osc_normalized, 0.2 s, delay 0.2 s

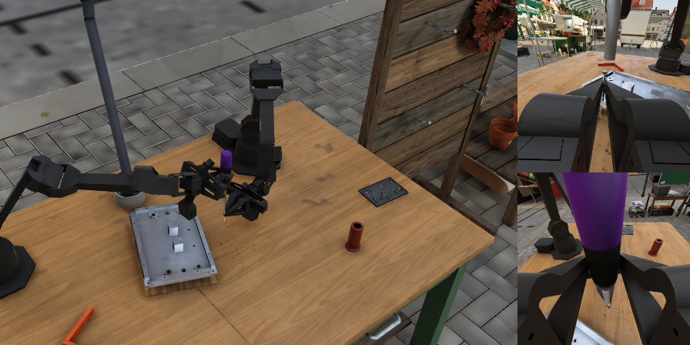R 352 116 1044, -12 93 -34, 99 12 0, 31. L 354 124 895, 25 -97 -7, -97 -25 0, 2. Camera 1455 -764 2194, -58 52 -63, 63 77 7

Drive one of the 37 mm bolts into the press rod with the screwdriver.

[0.000, 0.002, 0.002, 0.000, 0.000, 0.000, 0.36, 0.003, -0.007, 0.005, -0.008, 0.000, -0.003, 1.00]
